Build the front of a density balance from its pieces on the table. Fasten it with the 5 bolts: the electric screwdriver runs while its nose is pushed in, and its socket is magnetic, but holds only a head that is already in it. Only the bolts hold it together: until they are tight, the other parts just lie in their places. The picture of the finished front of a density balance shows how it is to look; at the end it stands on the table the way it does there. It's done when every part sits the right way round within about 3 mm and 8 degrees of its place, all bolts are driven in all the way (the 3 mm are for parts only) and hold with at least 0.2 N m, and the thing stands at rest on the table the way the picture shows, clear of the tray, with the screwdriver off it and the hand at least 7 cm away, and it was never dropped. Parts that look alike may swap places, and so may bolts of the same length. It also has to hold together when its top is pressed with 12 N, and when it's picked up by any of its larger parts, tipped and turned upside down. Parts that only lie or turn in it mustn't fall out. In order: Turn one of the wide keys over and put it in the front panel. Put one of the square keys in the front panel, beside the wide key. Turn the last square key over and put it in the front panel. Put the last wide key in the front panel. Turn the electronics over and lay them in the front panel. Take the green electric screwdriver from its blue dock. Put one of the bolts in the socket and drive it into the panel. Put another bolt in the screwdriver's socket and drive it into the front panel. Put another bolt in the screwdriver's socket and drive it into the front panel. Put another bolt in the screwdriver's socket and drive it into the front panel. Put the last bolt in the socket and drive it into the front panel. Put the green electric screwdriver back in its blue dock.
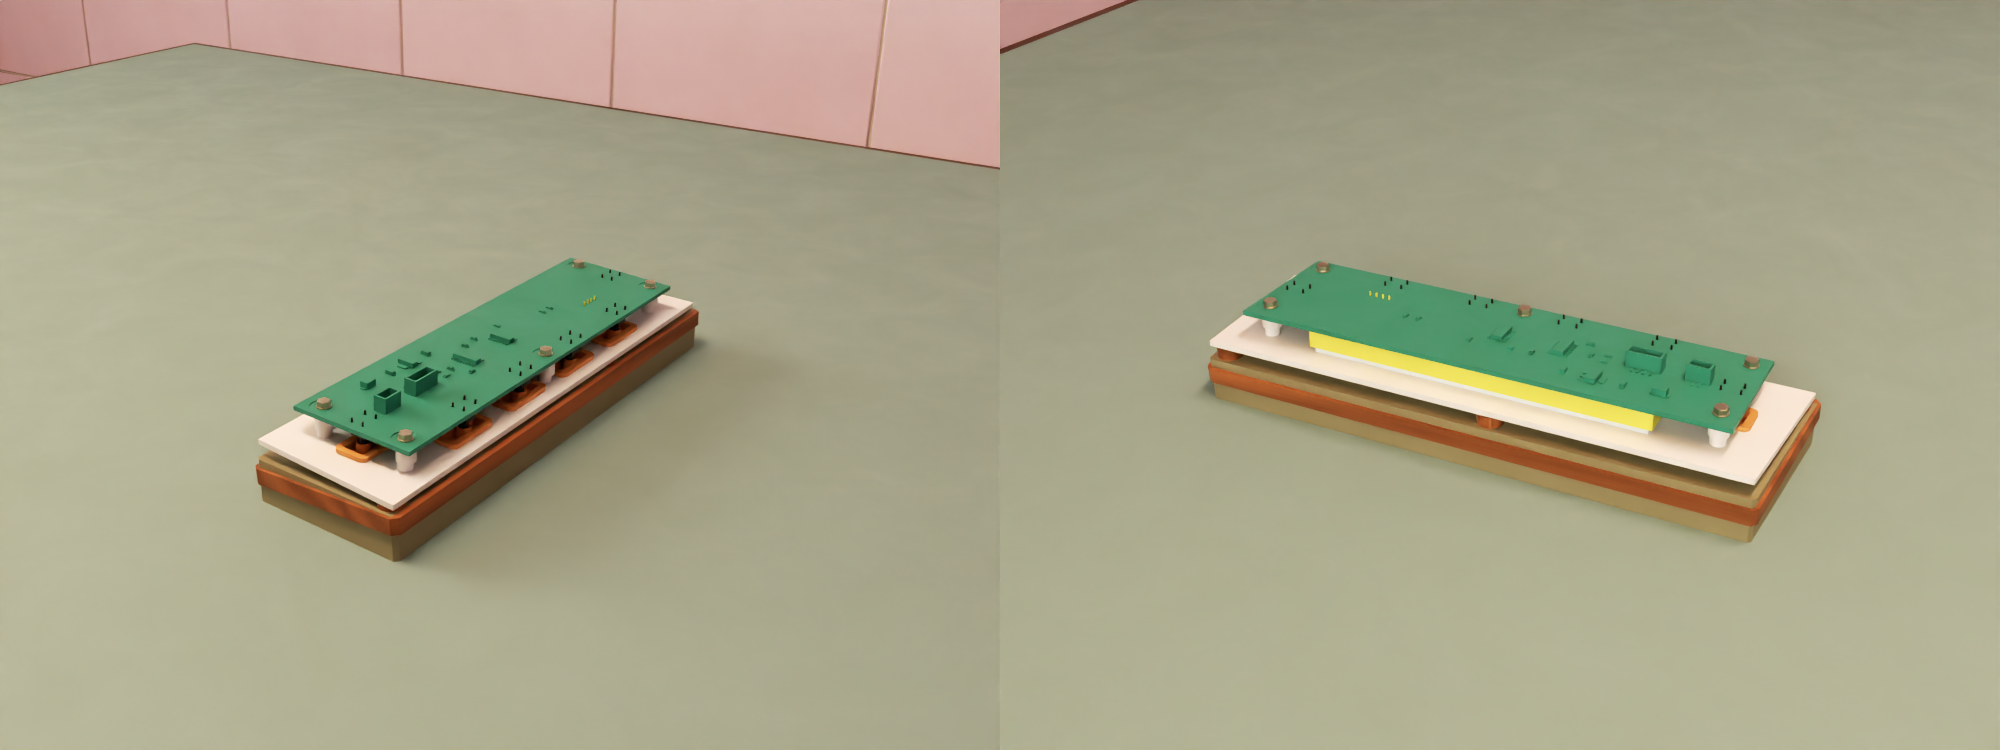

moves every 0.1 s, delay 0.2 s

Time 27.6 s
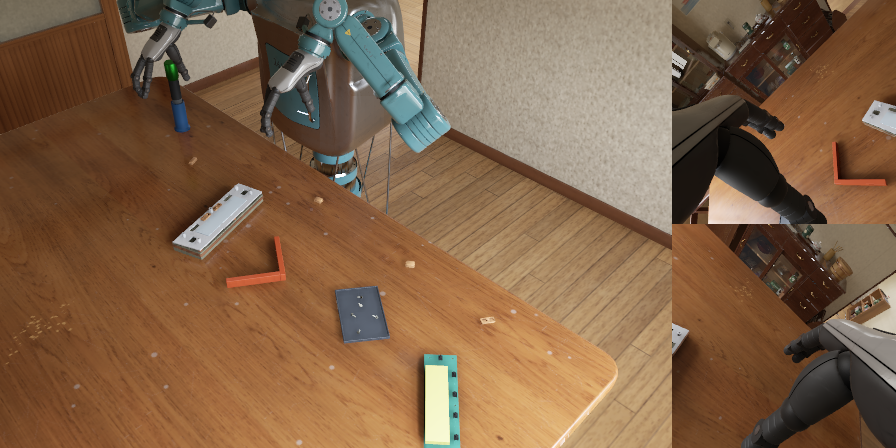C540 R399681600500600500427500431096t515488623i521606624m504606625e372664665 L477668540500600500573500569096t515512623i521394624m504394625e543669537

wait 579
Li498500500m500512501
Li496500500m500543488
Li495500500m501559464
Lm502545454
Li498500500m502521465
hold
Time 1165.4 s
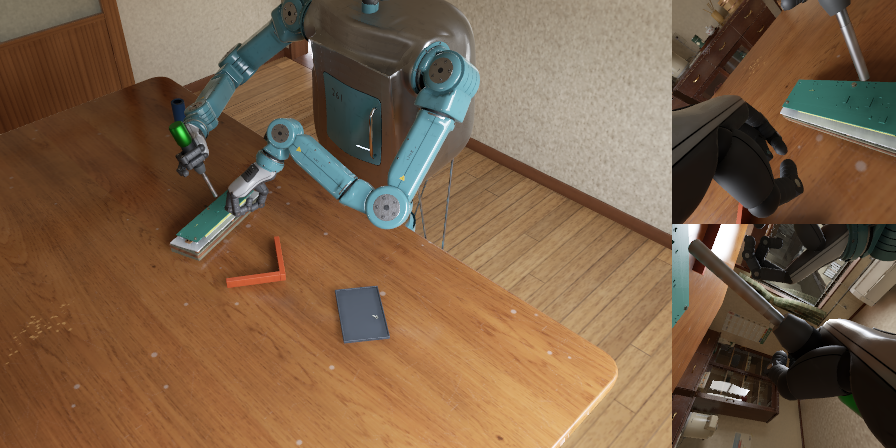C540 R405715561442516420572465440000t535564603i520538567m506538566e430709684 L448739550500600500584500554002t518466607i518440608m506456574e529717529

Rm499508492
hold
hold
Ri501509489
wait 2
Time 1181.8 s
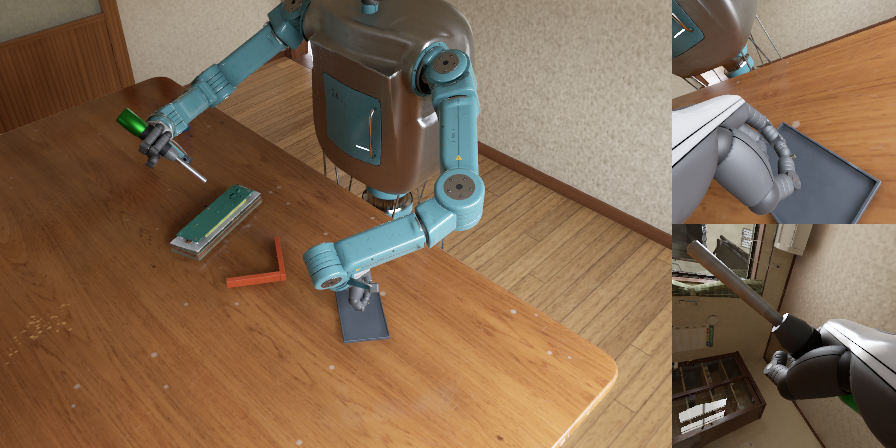C540 R403680518463517409552422464000t535564603i520538567m506538566e419703640 L515750490519598493479497402000t518461606i520449608m507455563e558686495

L487493506499481504500t501497498
L488493506500481505500
L489494505500481505500
L490494506500481504500
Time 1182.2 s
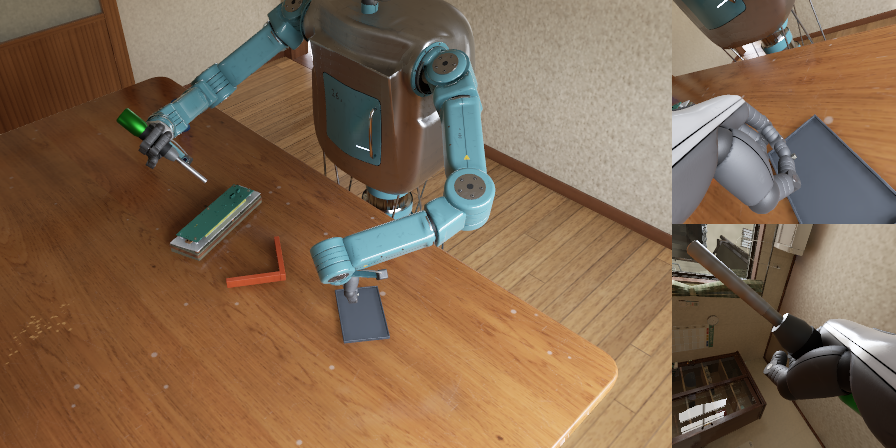C540 R403681518463517409552422464000t535564603i520538567m506538566e419703640 L509747493515599497508496400000t518461606i520448608m507455563e563685495

L490494506500481504500
L490494505499481505500
Rm500508493 L489494505499482505500
L487493506500482504500
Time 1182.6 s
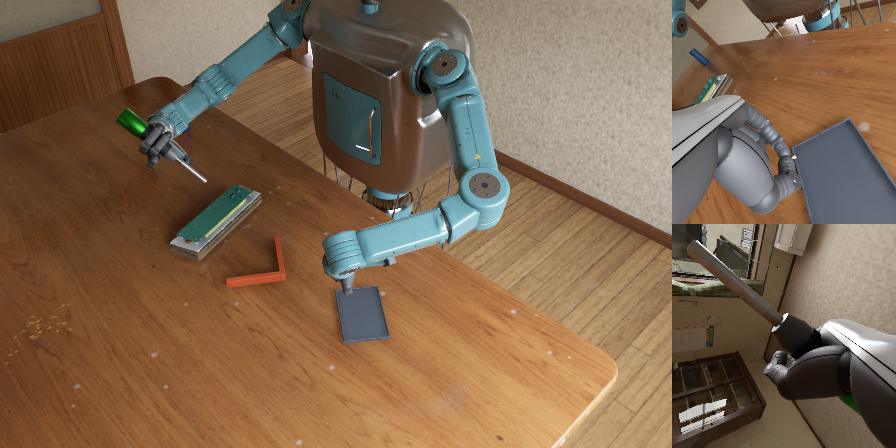C540 R403681518463517409552422464000t535564603i520538567m506538566e419703640 L504745495509600500536496407000t518461606i520449608m507455563e569685495

L486493507501481504500
L486493507502481504500
L487493506504482504500
L488494506505482503500
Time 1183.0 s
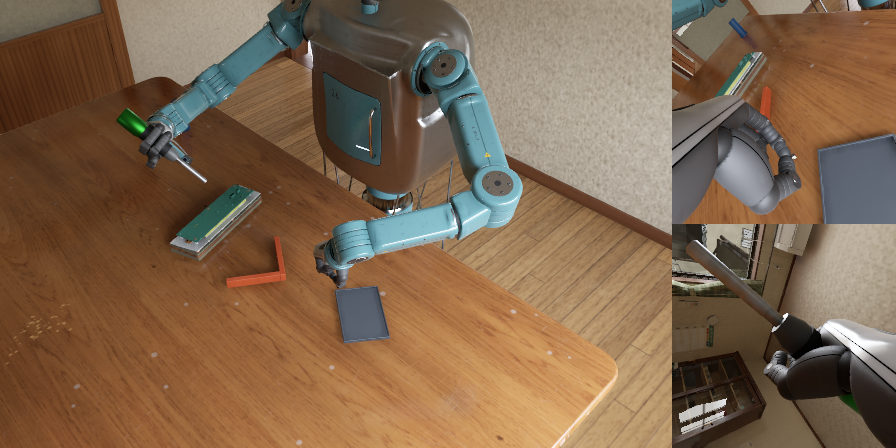C540 R403681518463517409552422464000t535564603i520538567m505538566e419703640 L498742498503600501560499420000t518461606i520449608m507455563e575684496

L488494506506482503500
L489494505508482503500
L490494505509483503500
L490495505509483502500
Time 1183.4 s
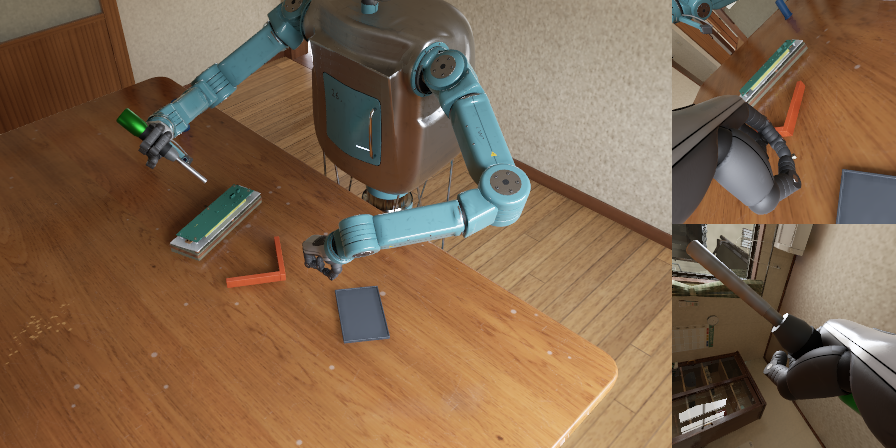C540 R403681518463517409552422464000t535564603i520538567m505538566e419703640 L492739501497600509579508439000t518461606i520449608m507455563e578684497

L490494504508483502500
Ri502509490 L490494504508483503500e507496501
L489494505509483503500
L488493505509483503500
